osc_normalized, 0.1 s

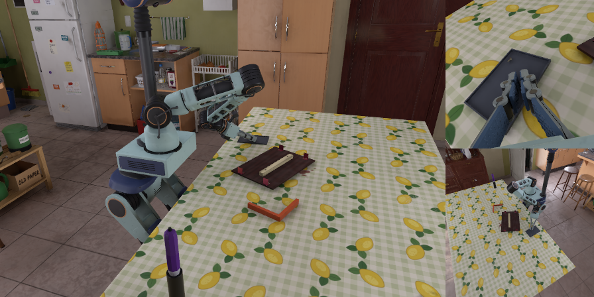R 277 440 24, 60 61 -51, 72 -69 1, 5. Base. Camera 677 -1083 726, -31 85 -43, 94 33 -3

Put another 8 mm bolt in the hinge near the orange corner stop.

[0.000, 0.000, 0.010, 0.000, 0.000, 0.000, 1.00, 0.000, 0.000, 0.000]
